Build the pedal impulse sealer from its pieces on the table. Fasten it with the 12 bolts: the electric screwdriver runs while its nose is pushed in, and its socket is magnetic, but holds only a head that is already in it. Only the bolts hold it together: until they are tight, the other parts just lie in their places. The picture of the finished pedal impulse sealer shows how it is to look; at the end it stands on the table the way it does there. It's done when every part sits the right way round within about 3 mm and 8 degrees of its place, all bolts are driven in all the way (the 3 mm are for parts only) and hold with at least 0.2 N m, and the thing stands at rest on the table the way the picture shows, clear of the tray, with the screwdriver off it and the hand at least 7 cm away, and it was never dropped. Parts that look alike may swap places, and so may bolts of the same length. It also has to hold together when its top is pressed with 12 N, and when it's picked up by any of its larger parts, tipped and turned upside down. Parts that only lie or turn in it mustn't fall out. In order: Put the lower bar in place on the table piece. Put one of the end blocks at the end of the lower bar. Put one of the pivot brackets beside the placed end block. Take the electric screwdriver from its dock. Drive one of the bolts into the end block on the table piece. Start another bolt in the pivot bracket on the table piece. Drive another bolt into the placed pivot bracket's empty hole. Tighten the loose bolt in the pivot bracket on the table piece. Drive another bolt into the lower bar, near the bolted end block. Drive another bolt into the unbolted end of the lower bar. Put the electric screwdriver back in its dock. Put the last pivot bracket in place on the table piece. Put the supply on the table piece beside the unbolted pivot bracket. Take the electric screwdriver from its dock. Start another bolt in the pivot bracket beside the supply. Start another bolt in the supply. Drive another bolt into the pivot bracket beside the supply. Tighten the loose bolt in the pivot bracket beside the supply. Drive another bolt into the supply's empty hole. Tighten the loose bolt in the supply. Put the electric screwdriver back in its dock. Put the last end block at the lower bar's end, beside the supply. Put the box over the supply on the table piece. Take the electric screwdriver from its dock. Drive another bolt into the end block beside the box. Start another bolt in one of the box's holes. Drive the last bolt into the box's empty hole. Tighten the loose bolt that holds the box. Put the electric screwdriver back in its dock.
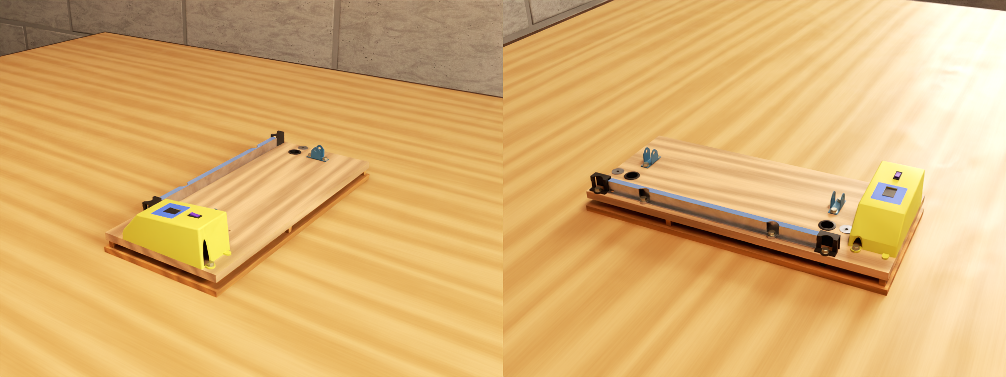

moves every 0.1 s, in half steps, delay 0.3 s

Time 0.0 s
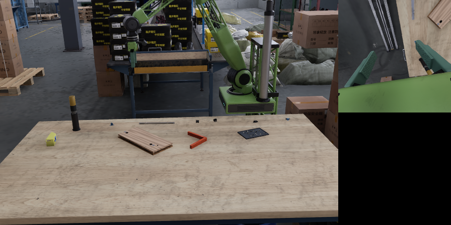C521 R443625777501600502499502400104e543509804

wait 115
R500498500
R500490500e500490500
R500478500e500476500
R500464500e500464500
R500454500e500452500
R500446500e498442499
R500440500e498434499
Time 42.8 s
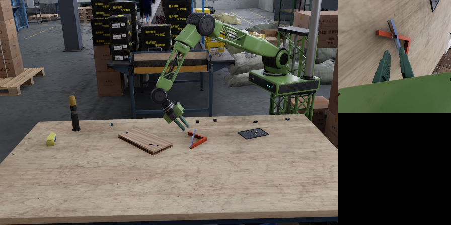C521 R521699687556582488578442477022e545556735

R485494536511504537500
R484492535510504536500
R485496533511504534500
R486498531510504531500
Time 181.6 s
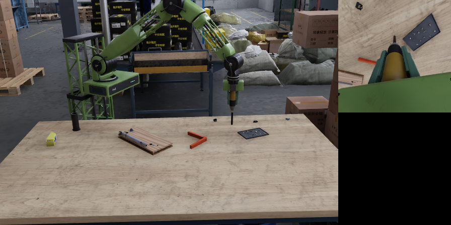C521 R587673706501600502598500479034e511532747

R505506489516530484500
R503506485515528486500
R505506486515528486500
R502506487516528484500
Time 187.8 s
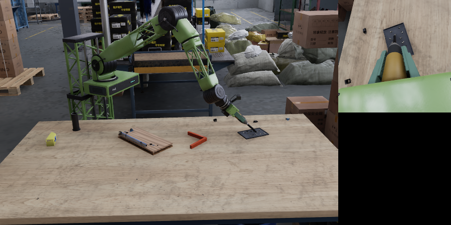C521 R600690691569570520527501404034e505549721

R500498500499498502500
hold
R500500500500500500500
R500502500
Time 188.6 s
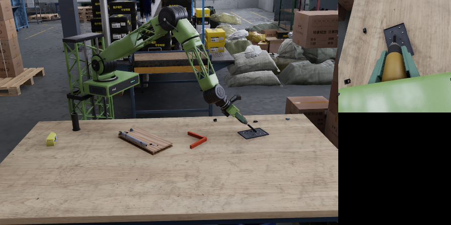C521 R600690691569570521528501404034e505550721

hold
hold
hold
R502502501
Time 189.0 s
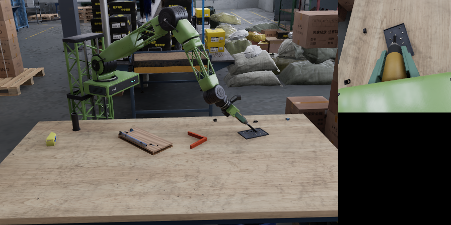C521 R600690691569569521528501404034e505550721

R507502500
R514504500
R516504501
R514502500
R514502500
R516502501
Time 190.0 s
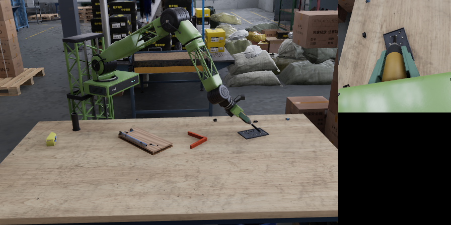C521 R606690692569569521528501404034e508552722

R506502502
hold
hold
hold
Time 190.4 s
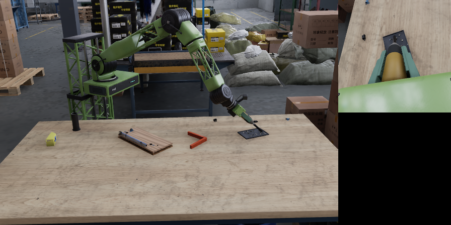C521 R609690692569569521528501404034e509553723

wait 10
R502502501
R503502502501500503500
R503502502513512506500
R502502501527528511500
R500504500535536512500
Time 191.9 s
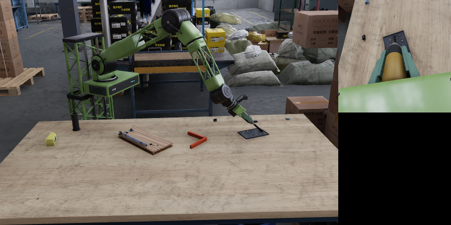C521 R609690692569569521528501404034e510553723

R500504500537538513500
R500502500524526511500
R499502502505508506500
R499504502484484499500
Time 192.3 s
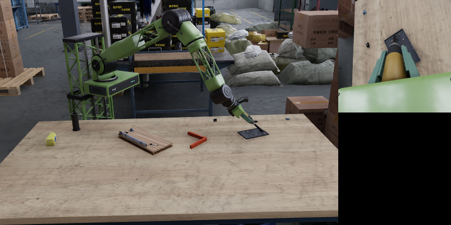C521 R609690692569569521500529404034e510554723

R498504499462462491500
R498502499451450491500
R499502502448448491500
R501502503449450489500
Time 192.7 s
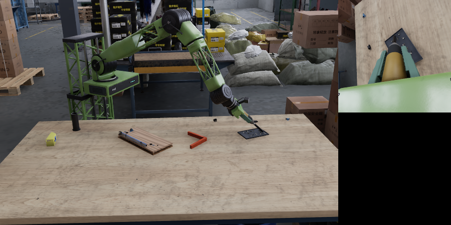C521 R609690692570568521513517402034e510554723

R500502500451450491500
R498502499465466495500
hold
R499504502514516507500
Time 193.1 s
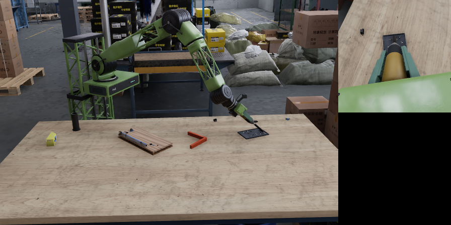C521 R609690692568570521551475418034e510554723

R500502500539538514500
R502504501549548517500
R500502500548550518500
R499502502539540514500
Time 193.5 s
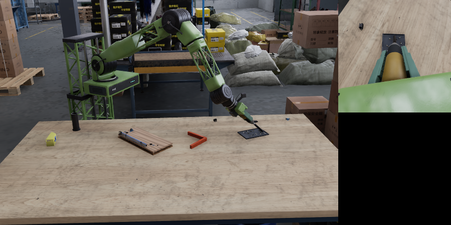C521 R609690692569569521538491408034e510554723

R499504502525526510500
R500504500497500501500
R498506499472472491500
R496508499461462486500
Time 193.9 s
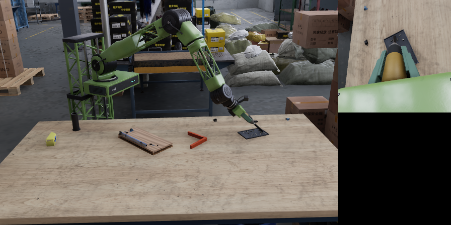C521 R609690692570569521514516402034e510554723

R494508498463464487500
R493508500488488492500
R494510498522516500500
R494512498539530503500
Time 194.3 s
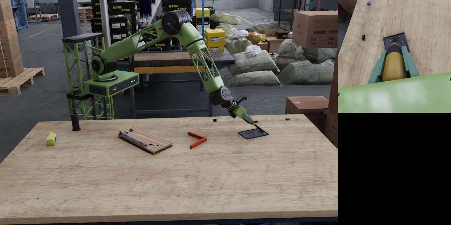C521 R609691692573565522537490408034e510555722

R494510498541532504500
R494510498514512497500
R494510498482484488500
R494510498469476481500
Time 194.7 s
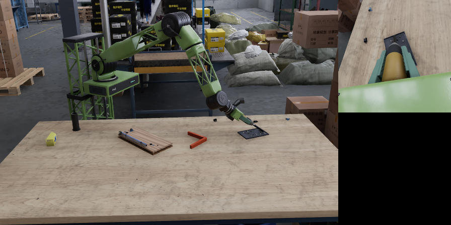C521 R608693692578559523519514403034e509558719

R494510498471480483500
R496510499492494487500
R497510498516508494500
R497506498518510498500
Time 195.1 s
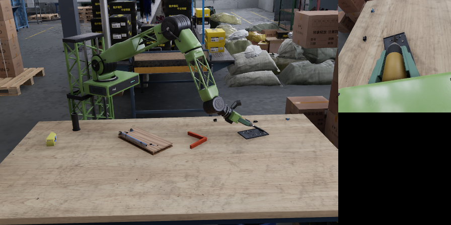C521 R607695692581553524533493406034e509562716

R498500499509504501500
hold
R498498499500500500500
hold
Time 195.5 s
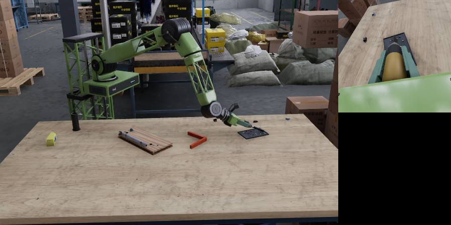C521 R606696691584548525528501404034e509565714

hold
R497496501
R494494498
R495488497499500504500
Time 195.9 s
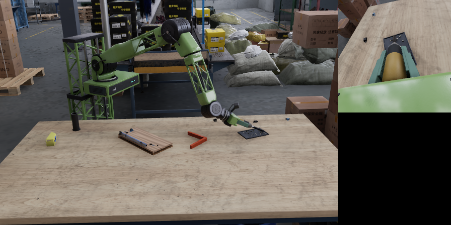C521 R606696691584548525528501404034e509565714

R498482499498500511500
R504468505495500518500
R505456511493500524500
R505452521492500529500
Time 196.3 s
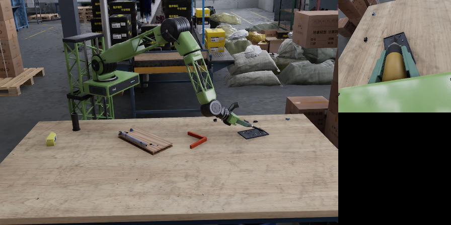C521 R605694691581553525528501404034e508562715

R504456529490500532500
R504462529490500532500
R505468528492500529500
R505478521494500523500
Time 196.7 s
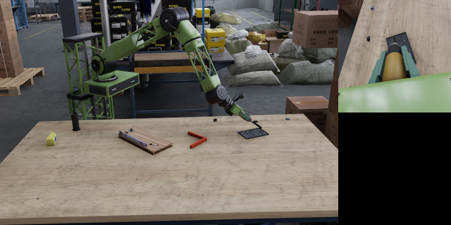C521 R606685695569569521528501404034e507548725

R504486515494500515500
R503490507497500508500
hold
hold
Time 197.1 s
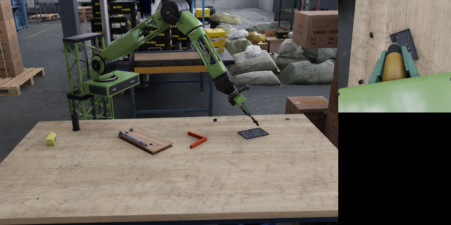C521 R607680700556581517528501404034e509541733

R499500502
hold
hold
hold
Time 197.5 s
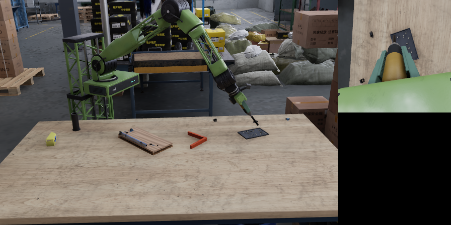C521 R607680700556581517528501404034e509541734

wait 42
R498492496
R497480491
R496478478501494498500
R493490457503484495500
R488506439504476491500
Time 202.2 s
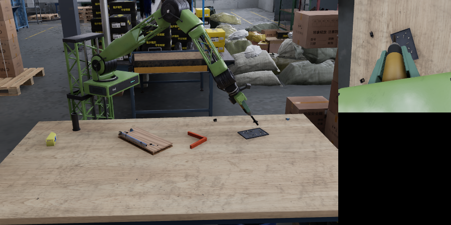C521 R607678699556581517528501404034e508540734

R486514432505472489500
R487516433506470487500
R489520434506472487500
R489518442505476489500
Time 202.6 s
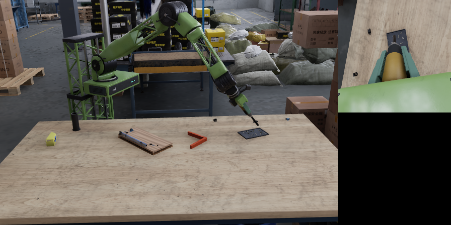C521 R604679685556577531546502411034e505547723

R488516453503480492500
R492518466503488495500
R496520481502494497500
R500514490
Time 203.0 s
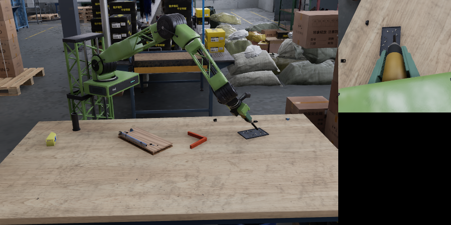C521 R602683674555572542560502420034e503561710

hold
hold
hold
hold
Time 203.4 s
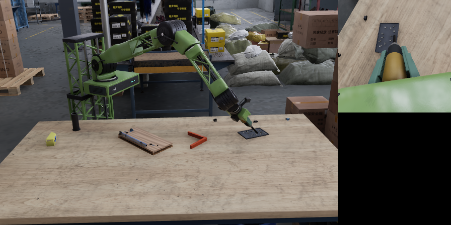C521 R602686671554571544562502421034e503567707

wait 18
R500498500502502501500
R502500504505506503500
R505502506508510506500
R507502507512514511500
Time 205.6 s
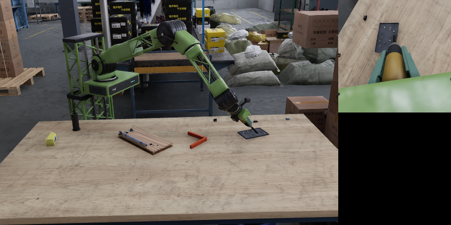C521 R602686672554571544561503420034e503566707

R510500507515518513500
R512500508517522511500
R512500511517522511500
R512498511515520513500
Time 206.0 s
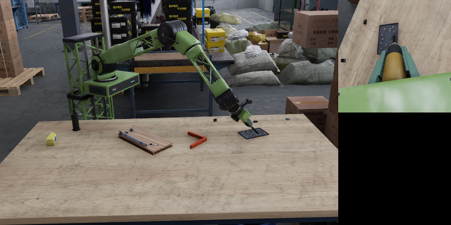C521 R604687673554571545550516415034e504567708

R512500508515520513500
R510500507515518510500
R505500506512514508500
R504502505
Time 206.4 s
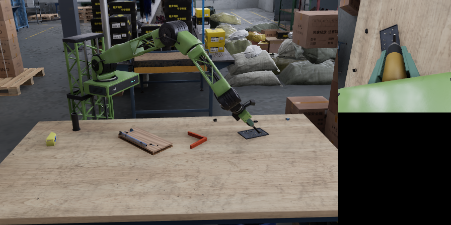C521 R606687675554571544535528411034e506568709

R504506505
R503506502
R503504502
R503504502
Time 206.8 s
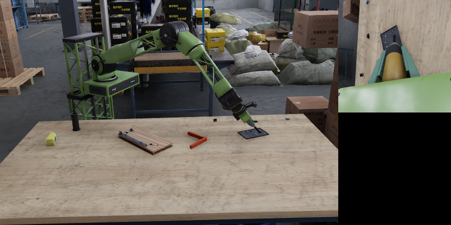C521 R607688677554571544529534410034e507569710

R502506504
R503506502
R503504502
R503506502
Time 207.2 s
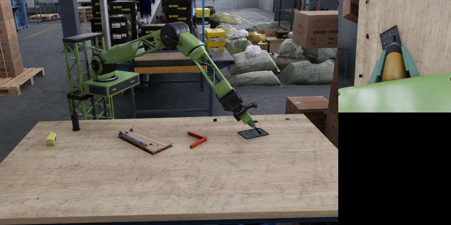C521 R608690677554571544529534410034e508570710

hold
hold
hold
hold
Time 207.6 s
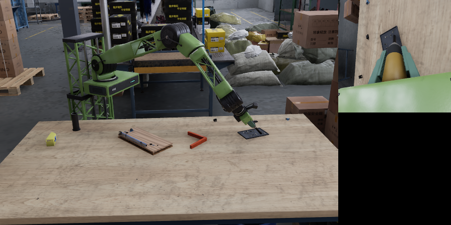C521 R609690678555570545529534411034e508571710

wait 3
R499504504498506503500
R498504511498514503500
R494504515498520503500
R492504519499526504500
R493502522499528504500
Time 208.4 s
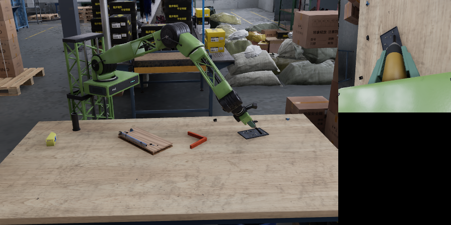C521 R609690679558570542525534409034e508568711

R494502523497528505500
R499502516498520506500
R507504507499508504500
R513504499
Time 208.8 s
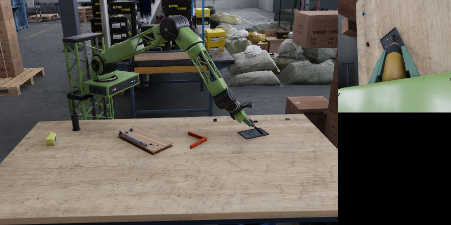C521 R607690683565570529505534406034e507559716

R516504498
R514502500
R514504500
R510504500
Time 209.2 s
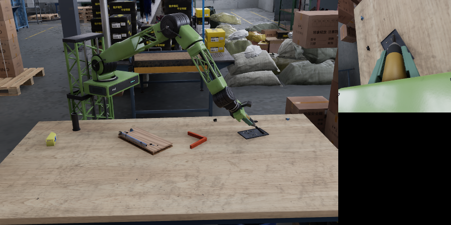C521 R610690684566570527502535406034e508559717

hold
hold
hold
hold
